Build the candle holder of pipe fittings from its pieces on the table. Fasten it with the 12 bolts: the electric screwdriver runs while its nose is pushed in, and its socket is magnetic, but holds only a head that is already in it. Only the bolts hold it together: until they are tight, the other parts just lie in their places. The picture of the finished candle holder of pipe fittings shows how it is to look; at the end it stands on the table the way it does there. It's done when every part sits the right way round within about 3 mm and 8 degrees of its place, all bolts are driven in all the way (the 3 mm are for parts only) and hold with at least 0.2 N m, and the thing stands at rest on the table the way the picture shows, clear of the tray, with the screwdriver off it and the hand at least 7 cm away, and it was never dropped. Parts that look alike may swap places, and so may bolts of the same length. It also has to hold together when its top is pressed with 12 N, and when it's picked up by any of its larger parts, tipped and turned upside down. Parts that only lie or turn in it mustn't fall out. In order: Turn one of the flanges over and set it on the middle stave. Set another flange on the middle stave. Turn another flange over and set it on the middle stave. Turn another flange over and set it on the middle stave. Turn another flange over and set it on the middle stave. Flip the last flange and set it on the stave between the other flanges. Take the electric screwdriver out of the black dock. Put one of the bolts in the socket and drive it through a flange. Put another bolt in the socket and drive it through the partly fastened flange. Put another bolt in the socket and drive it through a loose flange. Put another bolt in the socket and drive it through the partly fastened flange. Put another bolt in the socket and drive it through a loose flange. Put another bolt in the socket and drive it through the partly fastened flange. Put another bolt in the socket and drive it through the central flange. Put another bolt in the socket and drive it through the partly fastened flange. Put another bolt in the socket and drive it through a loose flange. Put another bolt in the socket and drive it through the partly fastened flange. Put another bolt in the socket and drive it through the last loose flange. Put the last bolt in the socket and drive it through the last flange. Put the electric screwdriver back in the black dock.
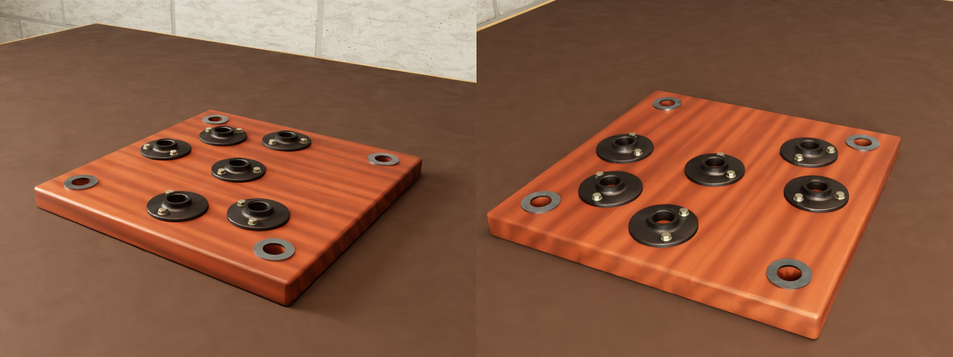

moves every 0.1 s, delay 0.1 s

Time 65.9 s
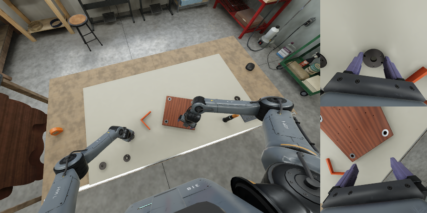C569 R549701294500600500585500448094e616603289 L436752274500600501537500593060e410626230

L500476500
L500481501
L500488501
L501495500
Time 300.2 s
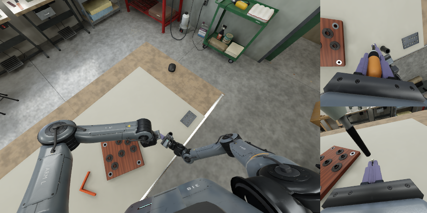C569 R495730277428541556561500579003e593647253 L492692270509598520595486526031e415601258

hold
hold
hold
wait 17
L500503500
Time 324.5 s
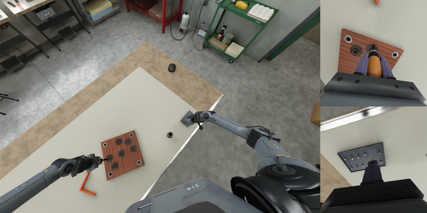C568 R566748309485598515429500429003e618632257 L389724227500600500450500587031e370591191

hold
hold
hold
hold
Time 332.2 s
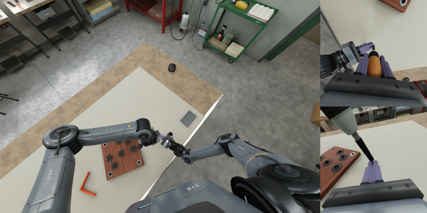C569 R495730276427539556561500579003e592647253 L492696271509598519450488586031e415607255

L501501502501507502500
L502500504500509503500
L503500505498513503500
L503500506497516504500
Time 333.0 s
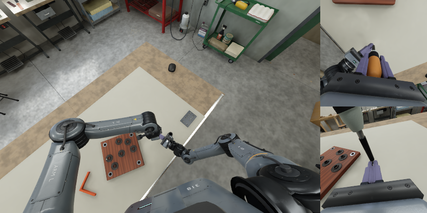C569 R495730276427539557561500579003e592647253 L493696274504599509482492598031e423602261

R500500500500499500500 L502499505495528503500
L501499503499529502500
L500499501500530500500
L499499500500531500500e503488505
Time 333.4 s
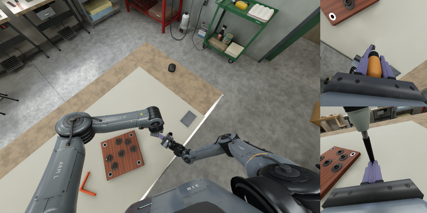C568 R495730276427539556561500579003e592647253 L495696277500600500523500597031e429598265

L500499500501531500500
L500499500501530500500
L500500500500530500500
L499500500500530500500
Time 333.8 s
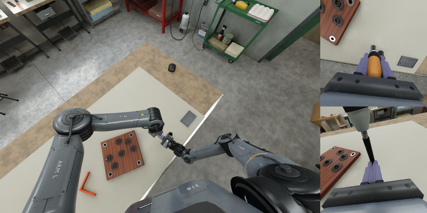C568 R495730276427539556561500579003e592647253 L495696276500600501565499576031e430593266

L500500500501529500500
L500500500501527500500e506489504
L500500500500520500500
L500500501500509500500
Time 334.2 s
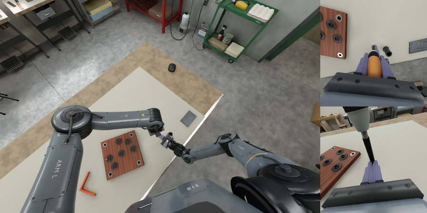C569 R495730276427539556561500579003e592647253 L495697276500600501594499535031e432589268

L500500500
hold
hold
hold
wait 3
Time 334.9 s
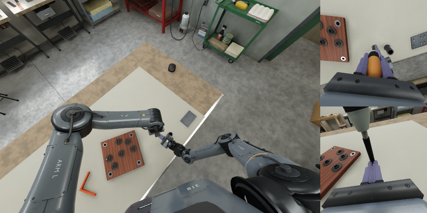C569 R495730276427539556561500579003e592647253 L495697276500600501596500528031e433588268

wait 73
R499500500500500500514
R499500500500500500507
R500500500
hold
R501500499 L500498500
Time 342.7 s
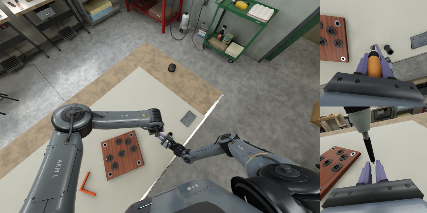C569 R495730276427539556561500579017e592647253 L495697276500600501596500528031e433588268

R503501498 L500496500
R507501497499501501500 L497495499
R512501496496502502500 L491495497
R517500498490504504500 L482496494499500499500
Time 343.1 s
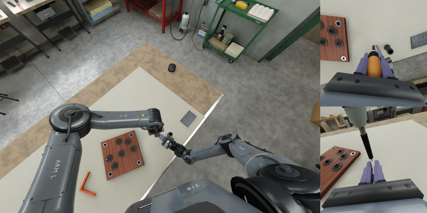C568 R497730275427539556562502579009e593647252 L494696276500600501596499528031e432588268

R521499504482509506500 L472499490498500498500
R523498511475513509500 L462502487498500498500
R524497517469518511500e529482513 L456506484498500498500
R526497522466521512500 L453508484498500498500
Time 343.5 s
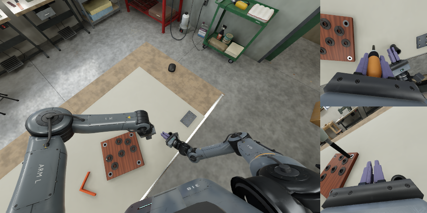C569 R505730277430547554569526567009e602643254 L483695272503600499596498528031e419586264

R527498523466523512500 L452507485498500498500e458494476
R528500521466525511500 L452507484498500498500
R528503521467527510500 L452508483498500498500e456503463
R528506521469528510500 L452508481498500497500e456509455
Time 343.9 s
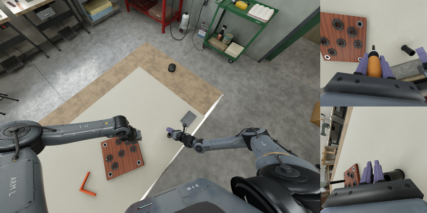C568 R519729288440564548576565509009e614634258 L459699264506600496596495528031e400584253

R528508521470529509500 L452509481498500497500e460508453
R527510521470531508500 L453508482498500498500
R526511521472533507500 L453507483498500498500e472499458
R526512520473534507500 L452507483498500498500e475501456
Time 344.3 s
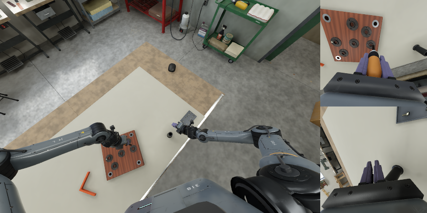C569 R531733297451577540556563447009e621628260 L438703256510599493596492528031e383587234

R527513520474535506500 L452508482498500498500
R527512521476535505500 L453508483498500498500
R527511522477536504500 L453509484498500498500e488501465
R527511522478538503500 L454509483498500498500
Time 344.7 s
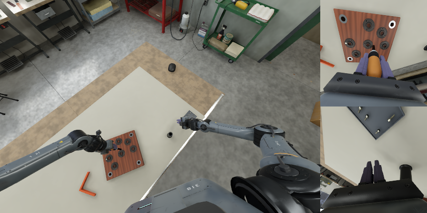C569 R543738306463587532511538408009e622627260 L417707248514599490595490528031e373586216

R527510522480539501500 L457509484498500498500
R526511520482537500500 L462510488499500498500
R524514519485534500500 L468512489499500499500
R522517516488531499500 L473513490499500499500
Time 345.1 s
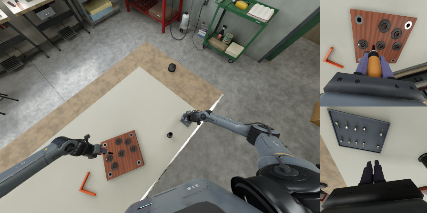C568 R555743316476595522456510411009e618630261 L399712241517598487595487528031e371587205

R518517512491525498500 L478512493499500499500
R513515508493518499500e483506506 L484509496
R508511505496512499500 L490506498
R505506503498507499500 L494504499
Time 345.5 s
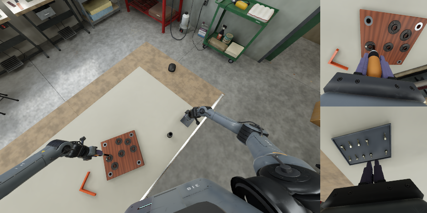C569 R561750320484597516430500429009e610634263 L391716238518597486595486528031e371588204

L497502498
hold
R500500501
hold
L500499501499500499500
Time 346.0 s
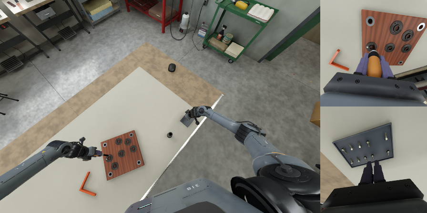C568 R562752321486598515426500433009e608635264 L389718238518597486595486528031e371589204

hold
L499499501500500500500
hold
hold
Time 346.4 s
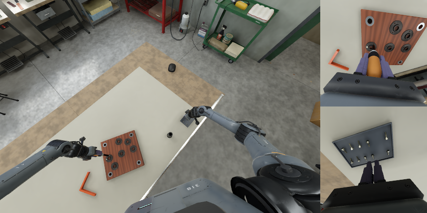C568 R562752321486598515426500433009e608635264 L389718238519597486595486528031e371589205

hold
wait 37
R500501500 L501501500
R499504500500499500500 L502504499
R499506500 L502506500
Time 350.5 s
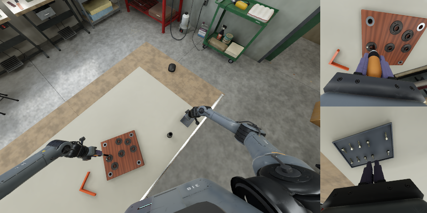C568 R562752321486598515426500433009e608635264 L389718238519597486595486528031e371589205

R499507500 L501505501
R499507500 L500504501
R498506500
R499505499 L499501500
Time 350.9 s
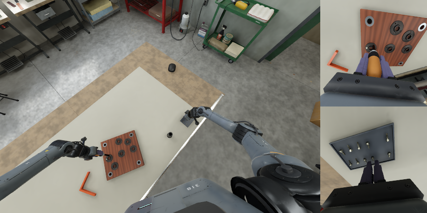C568 R562755321486598515426500432009e605637264 L390721238519597486595486529031e372591206

R500504499 L499501500
R501504499 L499501500
R500503500 L499500500501500501500
R499502500 L501499499502500503500
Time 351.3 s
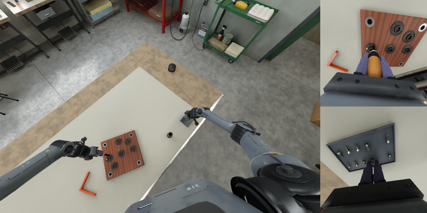C568 R562757320486598515426500432009e604637264 L389721238519597486595486528031e372591206

R499502500 L504498497504500506500
L507498495506500507500
L508498493506500508500e497500480
L509499493506500508500
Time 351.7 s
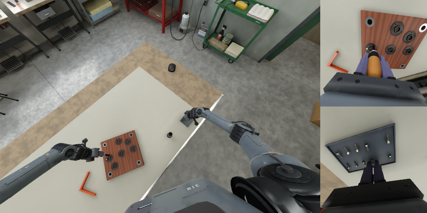C569 R562758320485598515426500432009e603638264 L391721237513599490596490528031e371590202

L509499492507500508500
L507499494505500506500
hold
hold
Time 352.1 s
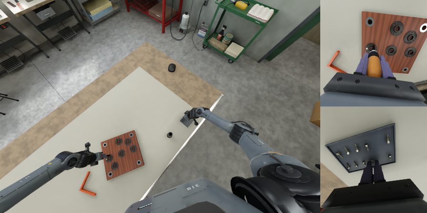C569 R556755323486598515426500432009e596634267 L389718236500600501596500527031e364588198

L500499500500500500500
hold
hold
hold
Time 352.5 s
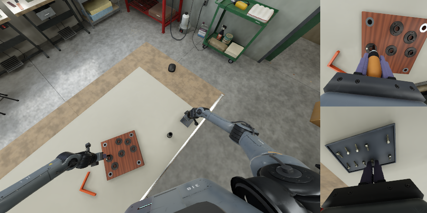C569 R556755323486598515426500432009e597634267 L390718236500600501596500527031e364588198

hold
R500501500500500500491 L500500500
L500502499
L500503499
L500504499
L500504499
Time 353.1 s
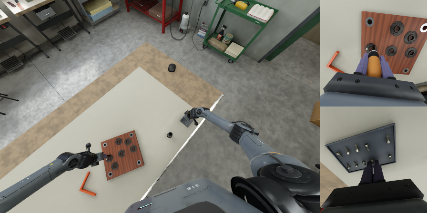C569 R556755323486598515426500432003e596634267 L390719236500600501596500527031e364588198

L500505499
L500505499
hold
L500504499
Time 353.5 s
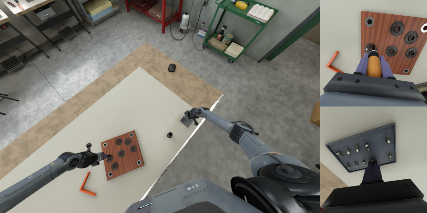C569 R556755323486598515426500432003e596634267 L390720236500600501596500527031e365589199

hold
L500504499
R500499499 L500505499
R500496499
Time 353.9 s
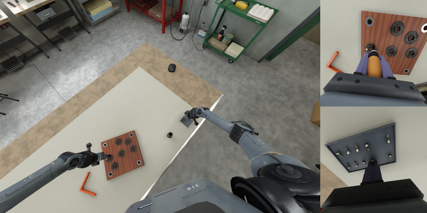C569 R556755323486598515426500432003e597634267 L390720236500600501596500527031e365589199

R501490500 L500505499
R501485500
R501483500 L500505499
R501484500 L501506499
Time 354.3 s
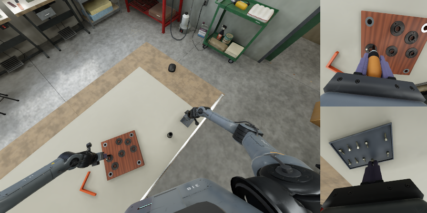C569 R556751323486598515426500432003e600633266 L390721236500600501596500527031e365589199

R501487500
R501491500
hold
hold
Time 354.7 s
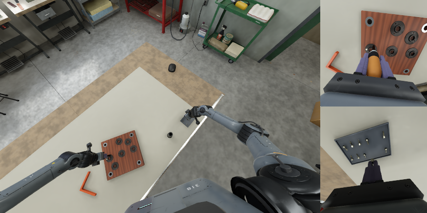C569 R556745323486598515426500432003e604631265 L390721236500600500596500527031e365590199

L500505499
hold
hold
hold
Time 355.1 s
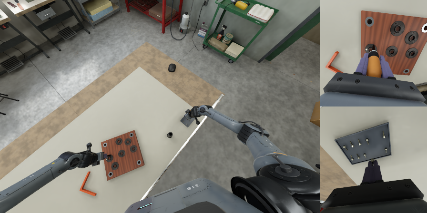C569 R556745323486598515426500432003e604631265 L390721236500600501596500527031e365590199

hold
hold
hold
hold
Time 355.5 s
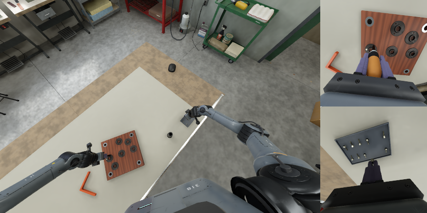C569 R556745323486598515426500432003e604631265 L390721236500600501596500527031e365590199

hold
hold
hold
hold
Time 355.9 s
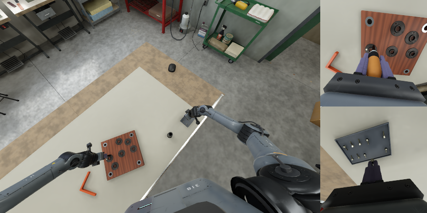C569 R556745323486598515426500432003e604631265 L390721236500600501596500527031e365590199

hold
hold
hold
hold
